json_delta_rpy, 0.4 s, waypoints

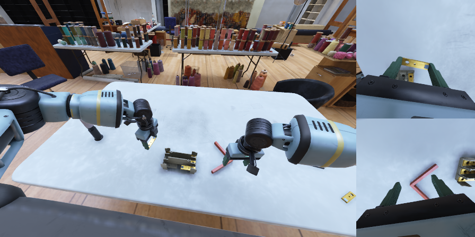R 432 -203 105, 1 0 -100, -13 99 0, 79. L 501 193 91, 0 0 -100, 97 -25 0, 67. Base. Head 7 45. Camera 173 11 600, 70 9 -70, 13 -99 0

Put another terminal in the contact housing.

{"right": {"position": {"x": -9.9, "y": -94.5, "z": -13.9}, "rotation": {"roll": -0.4, "pitch": 0.0, "yaw": 4.3}}, "left": {"position": {"x": -27.4, "y": -34.2, "z": 18.0}, "rotation": {"roll": 0.0, "pitch": 0.2, "yaw": -30.8}, "grip": 0.52}, "base": {"forward": -0.1, "left": 0.1, "turn_left": 0.0}}
